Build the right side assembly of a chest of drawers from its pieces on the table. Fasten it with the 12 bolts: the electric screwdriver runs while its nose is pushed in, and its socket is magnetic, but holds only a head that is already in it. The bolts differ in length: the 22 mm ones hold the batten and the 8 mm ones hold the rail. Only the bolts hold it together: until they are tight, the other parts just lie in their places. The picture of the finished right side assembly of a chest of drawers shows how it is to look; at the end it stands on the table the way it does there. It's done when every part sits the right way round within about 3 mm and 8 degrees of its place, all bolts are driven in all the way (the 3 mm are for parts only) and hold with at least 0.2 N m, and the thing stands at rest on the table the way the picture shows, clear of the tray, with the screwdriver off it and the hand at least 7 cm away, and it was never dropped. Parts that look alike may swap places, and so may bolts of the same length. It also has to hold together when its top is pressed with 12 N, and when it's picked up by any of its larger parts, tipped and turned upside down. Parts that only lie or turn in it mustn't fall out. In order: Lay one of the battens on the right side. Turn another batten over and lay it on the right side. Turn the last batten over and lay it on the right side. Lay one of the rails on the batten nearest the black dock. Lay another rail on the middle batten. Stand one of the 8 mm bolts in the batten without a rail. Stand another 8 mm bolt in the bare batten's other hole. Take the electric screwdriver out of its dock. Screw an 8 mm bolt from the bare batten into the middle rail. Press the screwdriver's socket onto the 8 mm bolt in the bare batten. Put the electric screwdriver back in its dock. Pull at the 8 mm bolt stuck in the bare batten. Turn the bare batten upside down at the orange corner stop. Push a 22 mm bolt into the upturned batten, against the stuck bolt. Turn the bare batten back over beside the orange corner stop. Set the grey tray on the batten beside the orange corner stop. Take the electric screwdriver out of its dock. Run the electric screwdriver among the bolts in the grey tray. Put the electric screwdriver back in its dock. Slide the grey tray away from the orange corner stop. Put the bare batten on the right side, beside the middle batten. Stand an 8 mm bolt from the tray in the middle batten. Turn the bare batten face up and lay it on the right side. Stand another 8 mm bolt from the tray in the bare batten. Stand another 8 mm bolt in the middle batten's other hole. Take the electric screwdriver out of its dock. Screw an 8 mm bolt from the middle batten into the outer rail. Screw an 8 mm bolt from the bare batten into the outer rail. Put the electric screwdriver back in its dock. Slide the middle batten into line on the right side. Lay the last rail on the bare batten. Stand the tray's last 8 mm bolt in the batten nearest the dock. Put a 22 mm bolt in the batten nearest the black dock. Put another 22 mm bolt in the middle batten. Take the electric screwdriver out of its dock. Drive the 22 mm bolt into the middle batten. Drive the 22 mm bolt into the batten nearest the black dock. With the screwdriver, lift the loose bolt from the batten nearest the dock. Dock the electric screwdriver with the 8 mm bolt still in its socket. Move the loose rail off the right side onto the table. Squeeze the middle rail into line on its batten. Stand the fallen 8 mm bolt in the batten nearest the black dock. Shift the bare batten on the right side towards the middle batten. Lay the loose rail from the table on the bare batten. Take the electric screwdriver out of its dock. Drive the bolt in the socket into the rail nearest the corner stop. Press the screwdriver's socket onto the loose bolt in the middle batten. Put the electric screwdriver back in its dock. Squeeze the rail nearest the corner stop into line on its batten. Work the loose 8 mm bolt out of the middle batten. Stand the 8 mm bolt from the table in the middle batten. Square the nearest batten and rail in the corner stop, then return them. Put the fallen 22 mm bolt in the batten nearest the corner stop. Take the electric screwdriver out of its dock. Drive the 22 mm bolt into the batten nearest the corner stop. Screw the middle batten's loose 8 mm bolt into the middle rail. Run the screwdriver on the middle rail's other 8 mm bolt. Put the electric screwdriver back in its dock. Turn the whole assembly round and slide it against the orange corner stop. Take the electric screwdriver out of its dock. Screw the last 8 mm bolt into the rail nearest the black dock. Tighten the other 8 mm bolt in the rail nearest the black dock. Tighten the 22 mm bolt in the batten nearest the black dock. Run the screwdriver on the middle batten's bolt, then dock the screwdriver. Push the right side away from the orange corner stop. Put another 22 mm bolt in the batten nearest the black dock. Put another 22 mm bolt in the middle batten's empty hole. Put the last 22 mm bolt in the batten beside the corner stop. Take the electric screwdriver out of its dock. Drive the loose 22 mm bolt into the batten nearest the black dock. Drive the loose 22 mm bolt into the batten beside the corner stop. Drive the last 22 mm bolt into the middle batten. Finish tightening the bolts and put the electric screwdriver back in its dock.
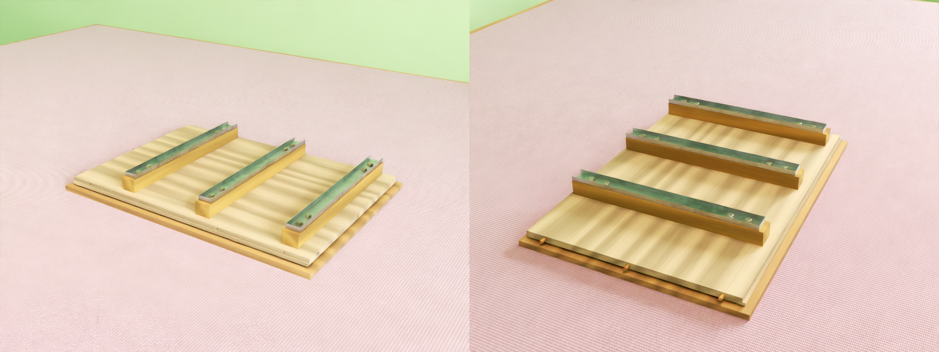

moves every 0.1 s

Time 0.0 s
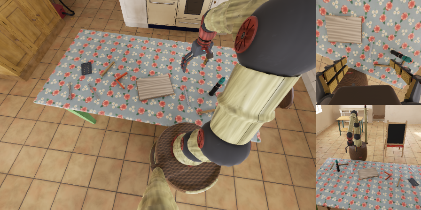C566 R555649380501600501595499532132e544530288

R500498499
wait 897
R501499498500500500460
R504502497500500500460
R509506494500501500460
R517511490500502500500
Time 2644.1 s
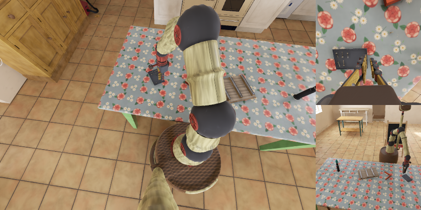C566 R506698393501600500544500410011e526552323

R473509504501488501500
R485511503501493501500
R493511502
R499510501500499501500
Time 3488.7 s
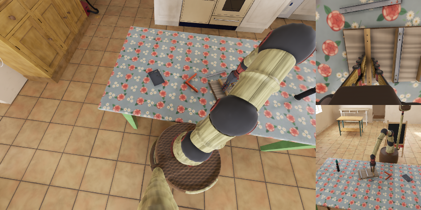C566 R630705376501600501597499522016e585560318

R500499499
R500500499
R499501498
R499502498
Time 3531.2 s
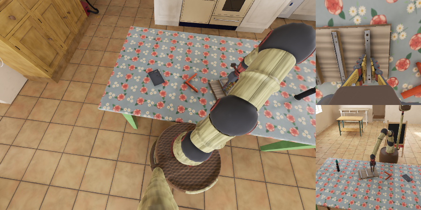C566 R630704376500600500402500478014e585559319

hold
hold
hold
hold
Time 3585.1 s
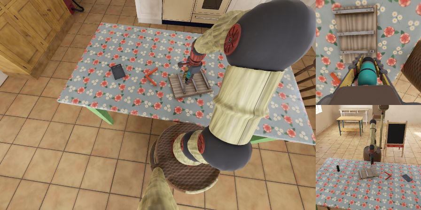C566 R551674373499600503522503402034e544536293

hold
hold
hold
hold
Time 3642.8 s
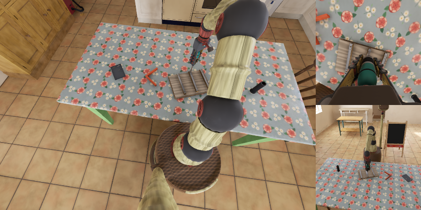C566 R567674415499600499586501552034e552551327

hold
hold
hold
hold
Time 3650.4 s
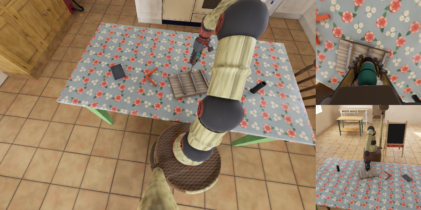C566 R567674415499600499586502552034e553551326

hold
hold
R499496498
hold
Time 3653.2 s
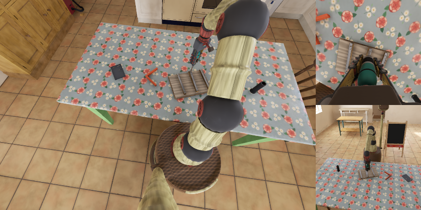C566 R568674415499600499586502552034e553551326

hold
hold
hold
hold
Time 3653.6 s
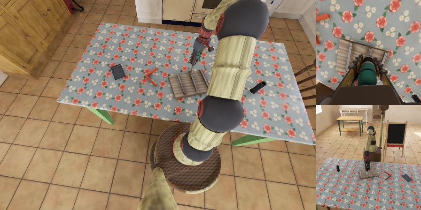C566 R568674415499600499586502552034e553551326

hold
hold
hold
hold
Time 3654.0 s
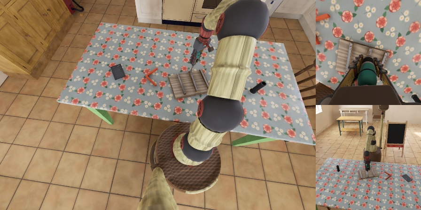C566 R568674415499600499586502552034e553551326

hold
hold
hold
hold
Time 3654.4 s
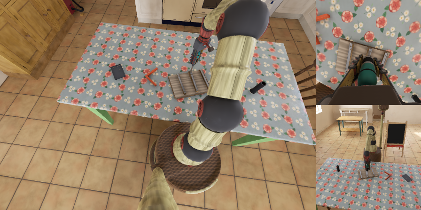C566 R568674415499600499586502552034e553551326

hold
hold
hold
hold
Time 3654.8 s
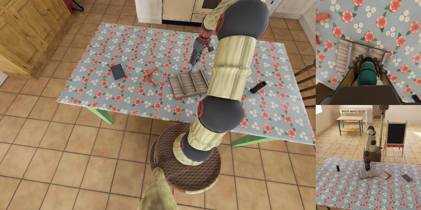C566 R568674415499600499586502552034e553551326

hold
hold
hold
hold
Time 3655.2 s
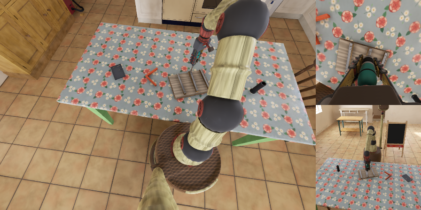C566 R568674415499600499586502552034e553551326

hold
hold
hold
hold
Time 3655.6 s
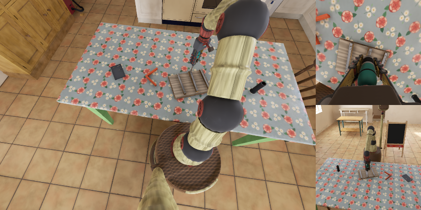C566 R568674415499600499586502552034e553551326

hold
hold
hold
hold
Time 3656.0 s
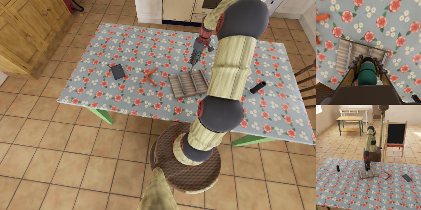C566 R568674415499600499586502552034e553551326

hold
hold
hold
hold
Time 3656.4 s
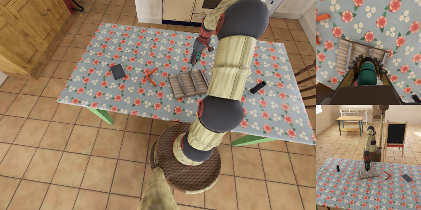C566 R568674415499600499586502552034e553551326

hold
hold
hold
hold
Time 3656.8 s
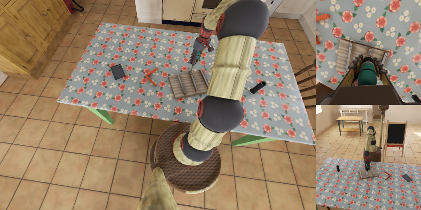C566 R568674415499600499586502552034e553551326

hold
hold
hold
hold
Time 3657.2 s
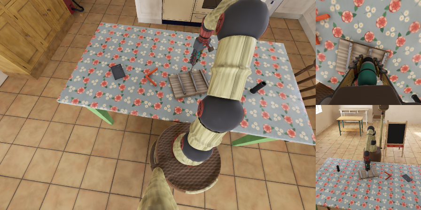C566 R568674415499600499586502552034e553551326

hold
hold
hold
hold
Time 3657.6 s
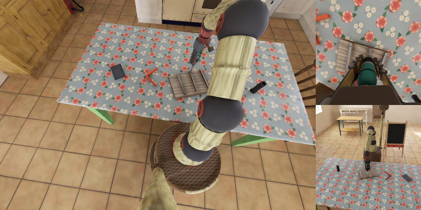C566 R568674415499600499586502552034e553551326

hold
hold
hold
hold
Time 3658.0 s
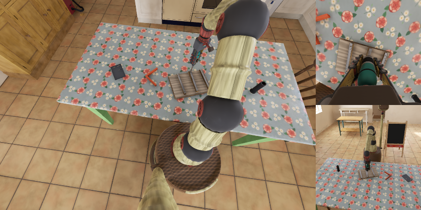C566 R568674415499600499586502552034e553551326

hold
hold
hold
hold
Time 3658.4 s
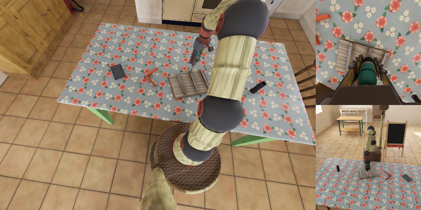C566 R568674415499600499586502552034e553551326

hold
hold
hold
hold
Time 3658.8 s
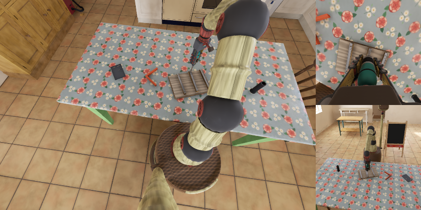C566 R568674415499600499586502552034e553551326

hold
hold
hold
hold
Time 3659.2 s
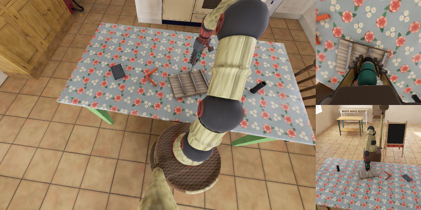C566 R568674415499600499586502552034e553551326

hold
hold
hold
hold
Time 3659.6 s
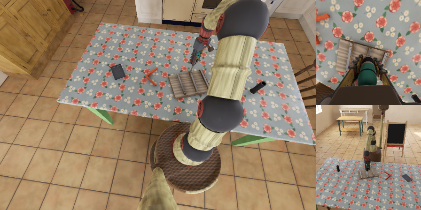C566 R568674415499600499586502552034e553551326

hold
hold
hold
hold
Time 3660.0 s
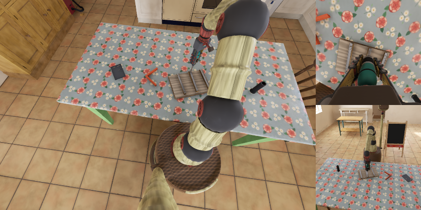C566 R568674415499600499586502552034e553551326

hold
hold
hold
hold
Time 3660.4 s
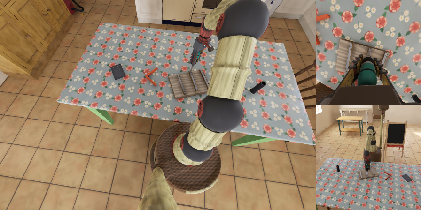C566 R568674415499600499586502552034e553551326

hold
hold
hold
hold
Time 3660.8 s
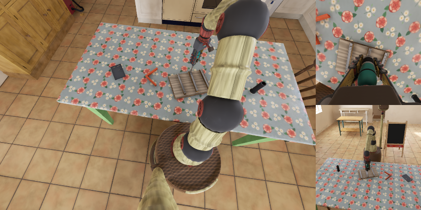C566 R568674415499600499586502552034e553551326

hold
hold
hold
hold
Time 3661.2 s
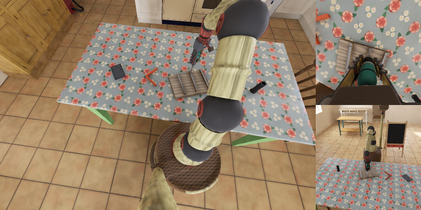C566 R568674415499600499586502552034e553551326

hold
hold
hold
hold
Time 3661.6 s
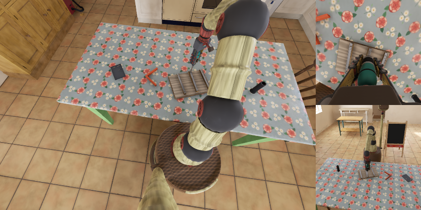C566 R568674415499600499586502552034e553551326

hold
hold
hold
hold
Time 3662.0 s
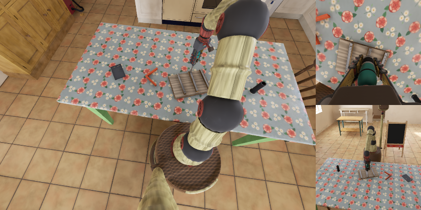C566 R568674415499600499586502552034e553551326

hold
hold
hold
hold
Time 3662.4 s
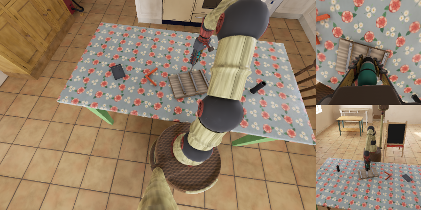C566 R568674415499600499586502552034e553551326

hold
hold
hold
hold
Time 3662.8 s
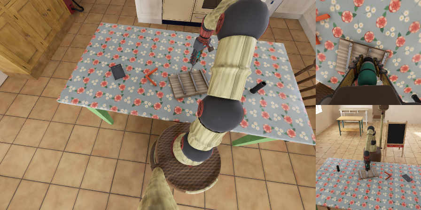C566 R568674415499600499586502552034e553551326

hold
hold
hold
hold
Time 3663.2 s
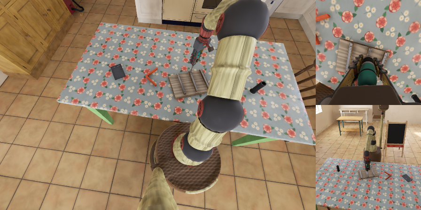C566 R568674415499600499586502552034e553551326

hold
hold
hold
hold
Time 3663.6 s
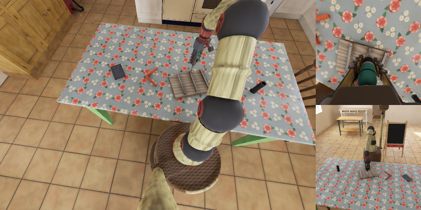C566 R568674415499600499586502552034e553551326

hold
hold
hold
hold
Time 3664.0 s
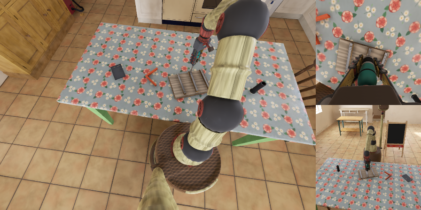C566 R568674415499600499586502552034e553551326

hold
hold
hold
hold
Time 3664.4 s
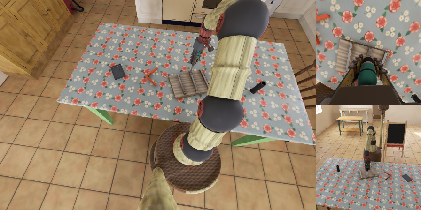C566 R568674415499600499586501552034e553551326

hold
hold
hold
hold
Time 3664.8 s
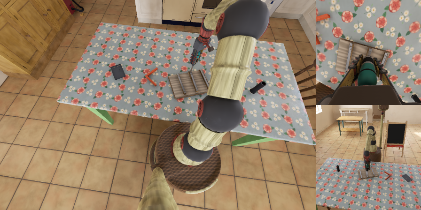C566 R568673415499600499586502552034e553551326

hold
hold
hold
hold
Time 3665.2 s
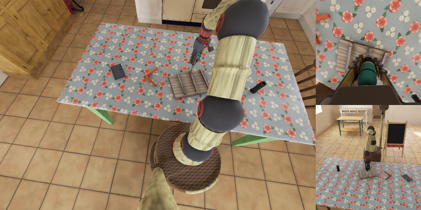C566 R568673415499600499586502552034e553551326

hold
hold
hold
hold
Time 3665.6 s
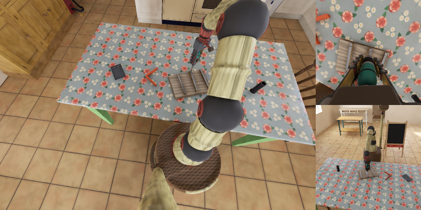C566 R568674415499600499586501552034e553551326

hold
hold
hold
hold
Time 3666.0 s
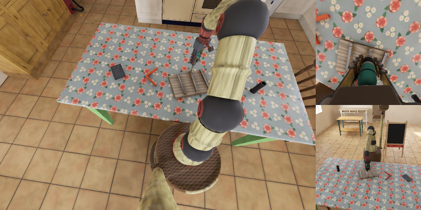C566 R568674415499600499586502552034e553551326

R500496499
R500495499
R500493499
R499491500
